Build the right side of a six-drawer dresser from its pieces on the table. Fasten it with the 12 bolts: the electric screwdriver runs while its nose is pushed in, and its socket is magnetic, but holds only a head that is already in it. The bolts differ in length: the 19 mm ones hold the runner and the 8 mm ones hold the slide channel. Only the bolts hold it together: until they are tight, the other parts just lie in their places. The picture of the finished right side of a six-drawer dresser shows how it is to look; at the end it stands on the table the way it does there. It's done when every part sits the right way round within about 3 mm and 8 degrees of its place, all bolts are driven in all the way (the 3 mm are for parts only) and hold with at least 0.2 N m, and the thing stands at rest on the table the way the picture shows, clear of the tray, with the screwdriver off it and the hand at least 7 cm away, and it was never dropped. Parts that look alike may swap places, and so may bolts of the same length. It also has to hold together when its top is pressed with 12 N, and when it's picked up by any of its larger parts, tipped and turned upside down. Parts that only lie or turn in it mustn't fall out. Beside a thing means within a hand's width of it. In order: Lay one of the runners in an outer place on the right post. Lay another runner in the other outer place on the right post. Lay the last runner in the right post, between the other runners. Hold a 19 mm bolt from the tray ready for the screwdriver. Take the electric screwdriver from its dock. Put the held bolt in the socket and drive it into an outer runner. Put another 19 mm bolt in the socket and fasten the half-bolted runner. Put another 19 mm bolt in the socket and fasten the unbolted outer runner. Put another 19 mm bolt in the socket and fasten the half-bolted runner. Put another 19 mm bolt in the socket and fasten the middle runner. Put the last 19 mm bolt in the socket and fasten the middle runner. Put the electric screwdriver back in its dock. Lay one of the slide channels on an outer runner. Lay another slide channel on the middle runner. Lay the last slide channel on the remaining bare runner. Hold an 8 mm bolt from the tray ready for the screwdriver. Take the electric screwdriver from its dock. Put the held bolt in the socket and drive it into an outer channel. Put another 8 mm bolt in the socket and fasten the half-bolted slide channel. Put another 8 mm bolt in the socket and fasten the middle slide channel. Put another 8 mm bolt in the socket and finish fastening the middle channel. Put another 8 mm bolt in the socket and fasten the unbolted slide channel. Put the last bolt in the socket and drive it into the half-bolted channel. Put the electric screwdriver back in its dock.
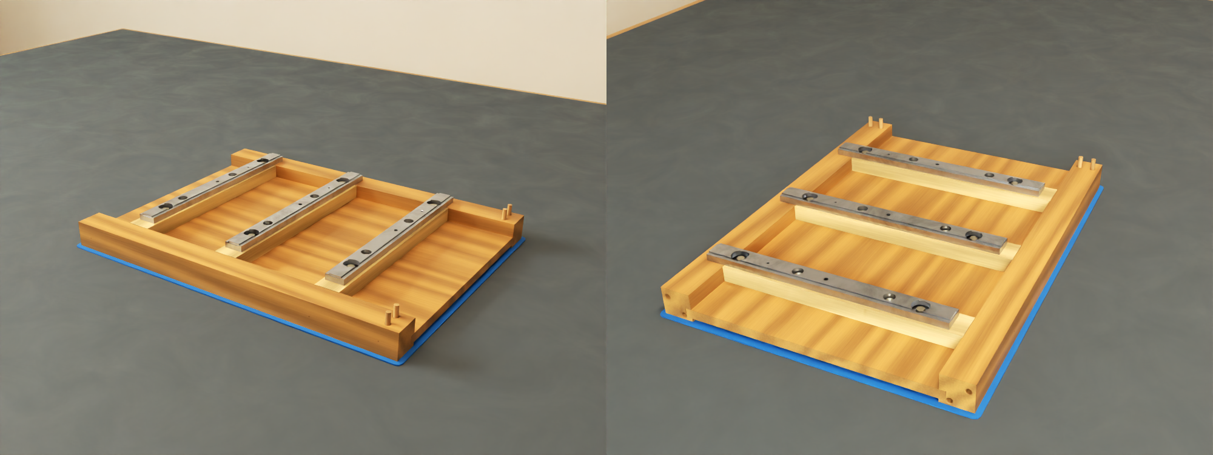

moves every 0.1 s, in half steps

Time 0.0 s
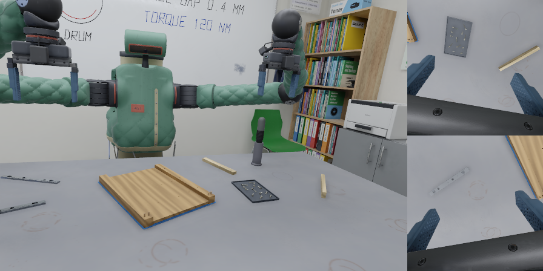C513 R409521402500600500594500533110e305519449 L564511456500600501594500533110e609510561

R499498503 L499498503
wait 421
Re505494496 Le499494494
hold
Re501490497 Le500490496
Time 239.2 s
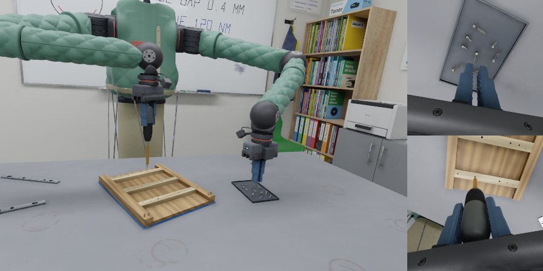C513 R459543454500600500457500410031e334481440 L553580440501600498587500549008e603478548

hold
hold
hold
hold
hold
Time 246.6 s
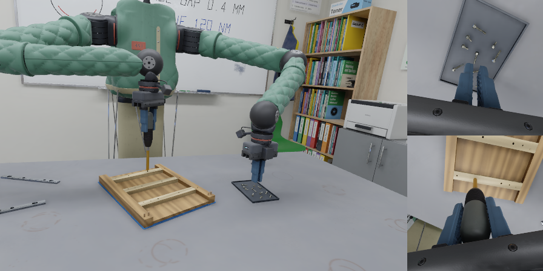C513 R460548455500600500457500410031e334494443 L553580440501600498587501549008e603477548

hold
hold
R496498502
hold
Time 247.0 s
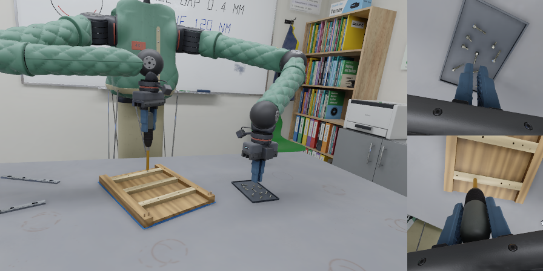C513 R460548455500600499457500410031e334494443 L553580440501600498587501549008e603477548

R498498501
R500498500
R498500501
hold
hold
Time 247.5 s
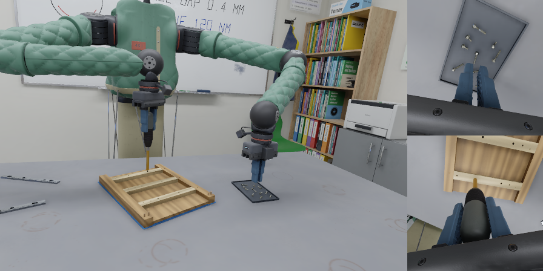C513 R460548455500600500457500410031e334494443 L553580440501600498587501549008e603477548

hold
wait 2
Re502532510
hold
R497498504
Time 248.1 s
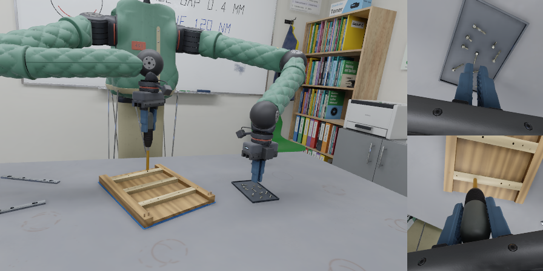C513 R460548455500600500457500410031e334498444 L553580440501600498587501549008e603477548

hold
hold
R498498501
hold
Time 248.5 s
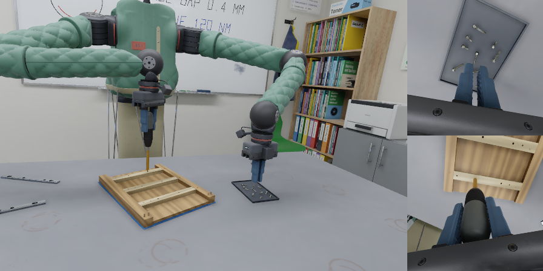C513 R460548455500600499457500410031e334498444 L553580440501600498587501549008e603477548

hold
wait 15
R497500504
R497504504
hold
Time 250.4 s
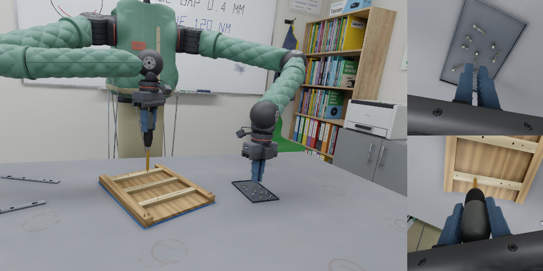C513 R460548455500600499457499410031e334498444 L553580440501600498587501549008e603477548

R498504501
R498504501
hold
hold
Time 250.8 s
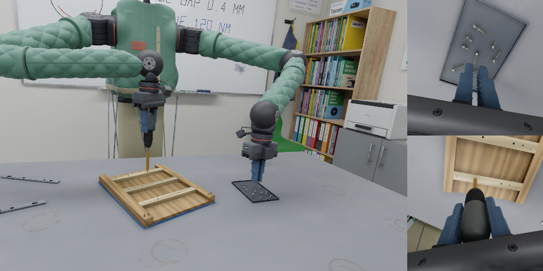C513 R460548455500600500457500410031e334498444 L553580440501600498587501549008e602477547

hold
hold
R496504502e503516505
R496506502
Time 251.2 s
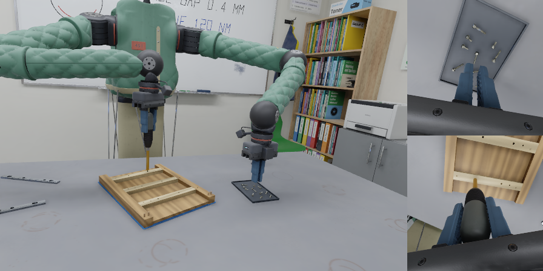C513 R460548455500600500457500410031e334499445 L553580440501600498587501549008e602477547

hold
R498504501
hold
R499504503
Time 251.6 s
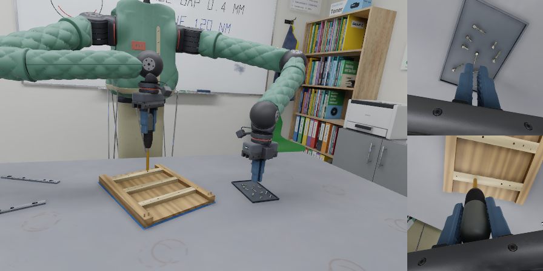C513 R460549455500600500457500410031e334499445 L553580440501600498587501549008e602477547

R499506503
hold
R496504502
R496504502
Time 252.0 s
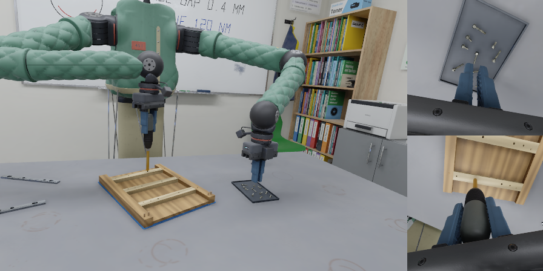C513 R460549455500600499457500410031e334500445 L553580440501600498587501549008e602477547

hold
R498506501
hold
hold
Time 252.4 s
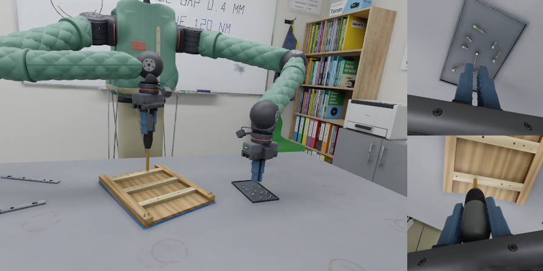C513 R460549455500600500457500410031e334500445 L552580440501600498587501549008e602477547

hold
hold
R497506504
hold
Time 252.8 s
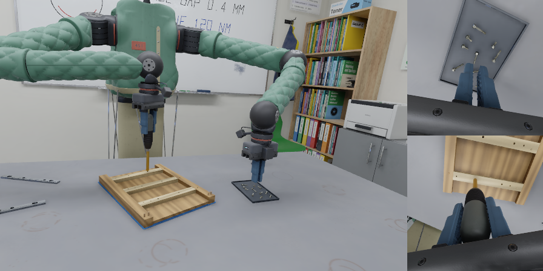C513 R460549455500600500457500410031e334500445 L553580440501600498587501549008e602477547

hold
hold
R498506501
hold
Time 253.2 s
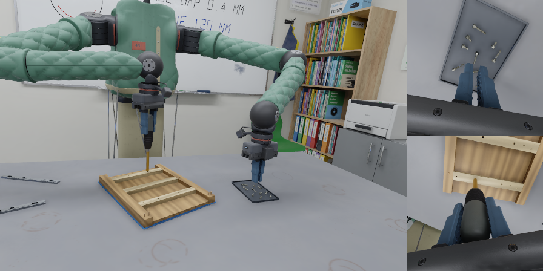C513 R460549455500600499457500410031e334500445 L553580440501600498587501549008e602477547

hold
hold
hold
hold
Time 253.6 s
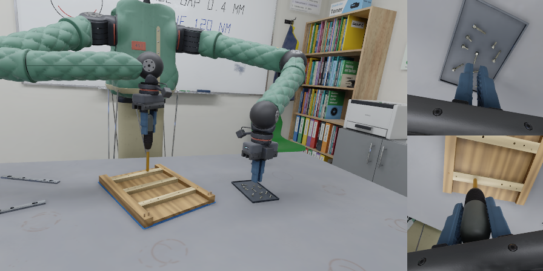C513 R460550455500600500457500410031e334500445 L553580440501600498587501549008e602477547

R496506502
hold
hold
hold
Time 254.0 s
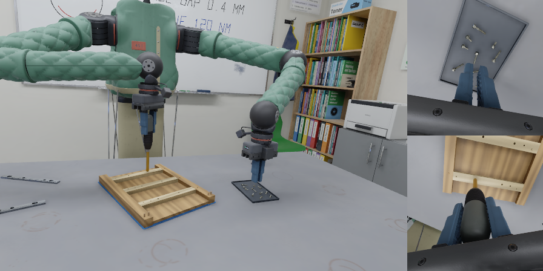C513 R460550455500600500457500410031e334500445 L553580440501600498587501549008e602477547

R499506503
hold
hold
hold
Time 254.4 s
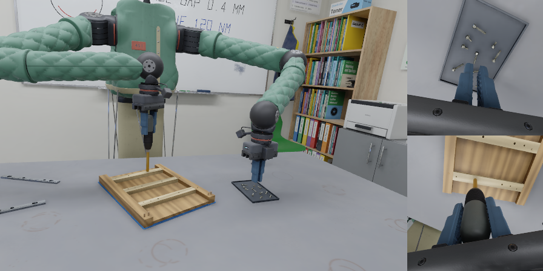C513 R460550455500600500457500410031e334500445 L553580440501600498587501549008e602477547

hold
R496506502
hold
hold
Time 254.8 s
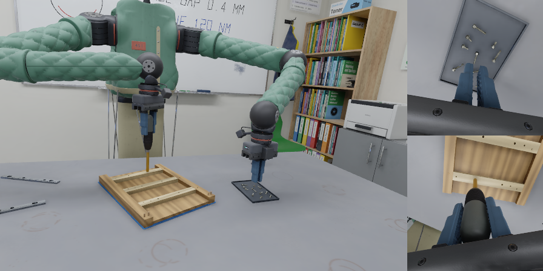C513 R460550455500600500457500410031e334500445 L552580440501600498587501549008e602477547

R499506503
hold
hold
hold
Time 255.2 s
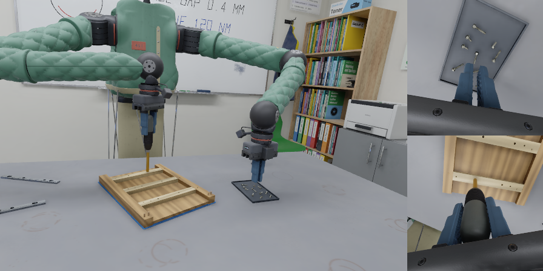C513 R460550455500600500457500410031e334500445 L553580440501600498587501549008e602477547

hold
hold
hold
hold
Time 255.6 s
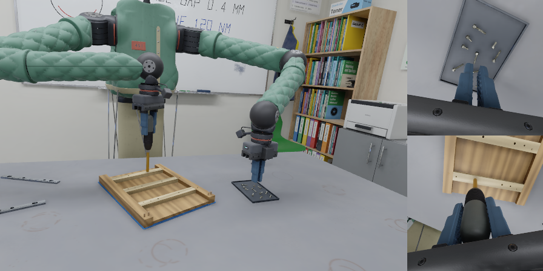C513 R460550455500600500457500410031e334500445 L552580440501600498587501549008e602477547

hold
hold
hold
hold
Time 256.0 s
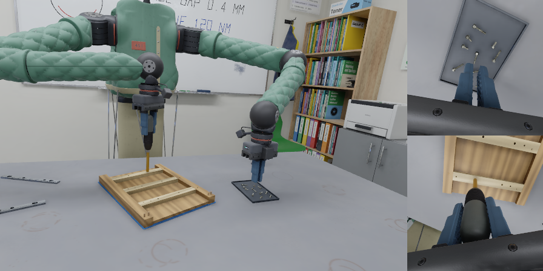C513 R460550455500600500457500410031e334500445 L553580440501600498587501549008e602477547

hold
hold
hold
hold
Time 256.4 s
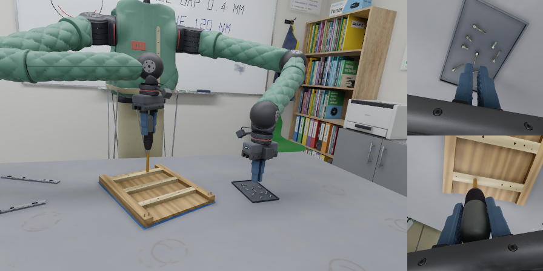C513 R460550455500600500457500410031e334500445 L553580440501600498587501549008e602477547

hold
hold
hold
hold
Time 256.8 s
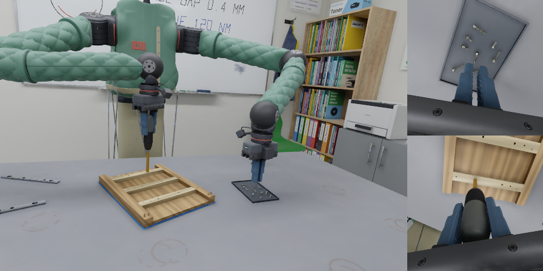C513 R460550455500600500457500410031e334500445 L553580440501600498587501549008e602477547

hold
hold
hold
hold
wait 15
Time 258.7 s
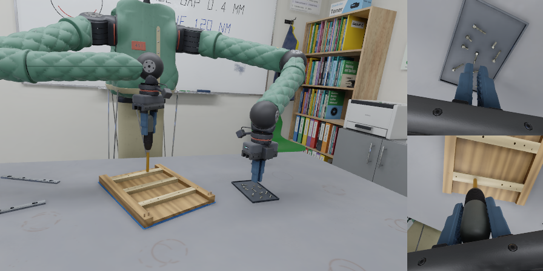C513 R460550455500600500457500410031e334500445 L553580440501600498587501549008e602477547

L496500502
L496514502499500498500
L496530502
L496534502
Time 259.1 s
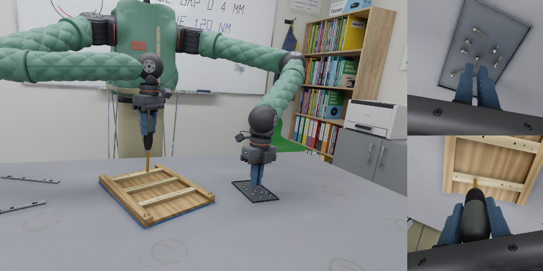C513 R460550455500600500457500410031e334500445 L552585440501600498587500549008e602479547

L497526499
L498518501
L499512503
hold
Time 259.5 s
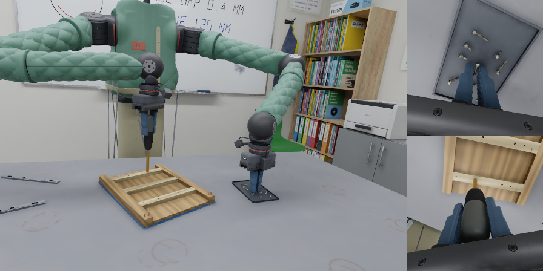C513 R460550455500600500457500410031e334500445 L552589440501600497587500549008e601481546

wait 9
L499498503
L499500503
hold
hold
hold
hold
hold
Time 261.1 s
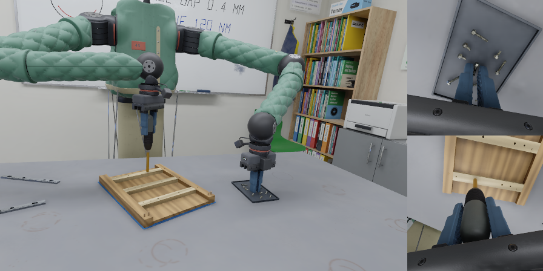C513 R460550455500600500457500410031e334500445 L552589440501600497587500549008e601482546

hold
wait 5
L496498502500500500503
L496498502500500500503
hold
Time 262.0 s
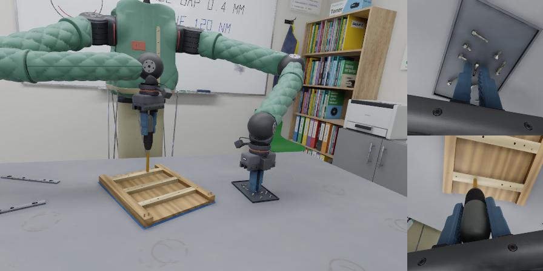C513 R460550455500600500457500410031e334500445 L552589440501600498587500549011e601482546

L498498501500500500496
hold
hold
L498498501500500500495
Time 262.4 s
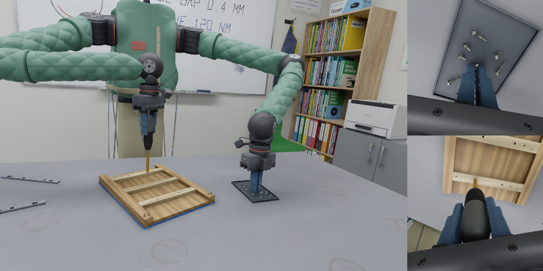C513 R460550455500600500457500410031e334500445 L552589440501600498587500549004e601482546

hold
hold
hold
hold
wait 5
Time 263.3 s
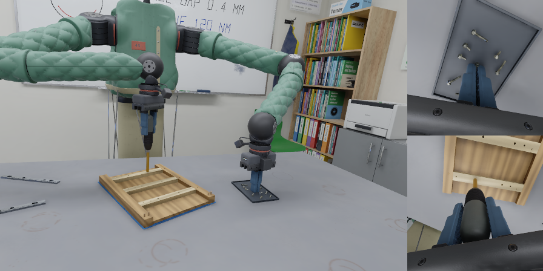C513 R460550455500600500457500410031e334500445 L552589440501600498587500549002e601482546

hold
hold
hold
hold
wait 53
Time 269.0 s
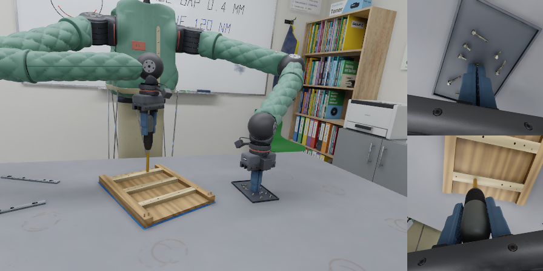C513 R460550455500600500457500410031e334500445 L552589440501600498587500549002e601482546

L496492502
L493466503
L487444502497508499500
L484448499486538498500e507478506
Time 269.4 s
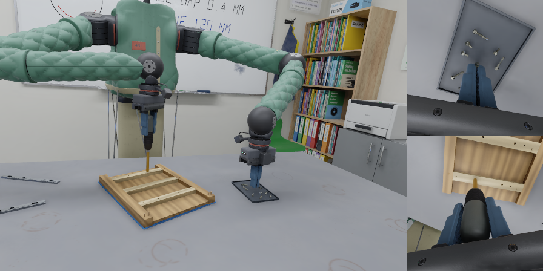C513 R460550455500600500457500410031e334500445 L551583440501600497588500547002e602479547

L477470498476568496500
L472480493470584492500
L470486492468588489500e508496516
L467488491465588483500
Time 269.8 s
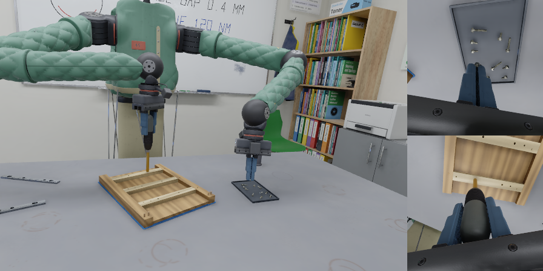C513 R460550455500600499457499410031e334500445 L546579439499597477600499491002e605476553

L466488494465586477500
L463490497464584471500e506496508
L465486497462582467500
R496506502 L465486497462580463500
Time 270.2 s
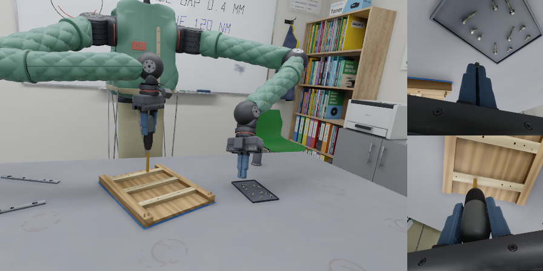C513 R460550455500600499457500410031e334500445 L539577437495588453573471438002e607474557

R496504502 L465484497462576458500e501498502
R496492502 L465486497462572452500
R496476502 L465486497460570448500
R499458503 L466488498459566446500
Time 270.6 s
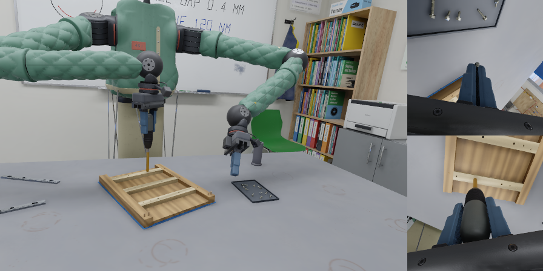C513 R460549455500600500457500410031e334500445 L532575436492574433516435426002e608475559

R510438498 L468484498459562442500
R540436486 L466482498457556438500e492522493
R568444476 L467484500457552434500
R587452470 L466484498456548430500
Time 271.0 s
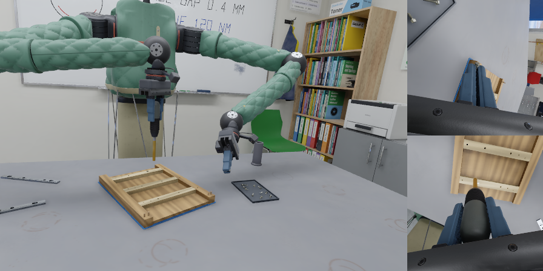C513 R468537452500600500457500410031e343494441 L525572436489556418455423454002e608478560

R595460468 L464484499454546427500
R597462467 L464482499455540424500e486524476
R595462466 L464480499455534424500
R594460464 L462482500455528424500e479514461
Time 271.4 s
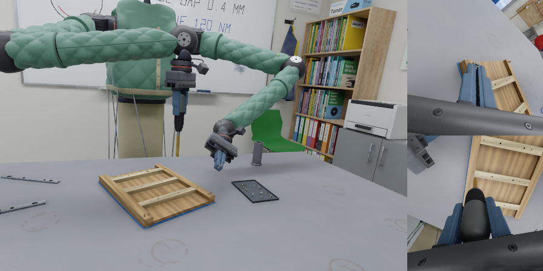C513 R489529444500600500457500410031e364491438 L519569435487534407411454496002e606483557

R595458466 L465482501459522429500
R591460468 L474486501469516444500
R586470470 L481492502476510458500
R557494480 L492494502488504479500
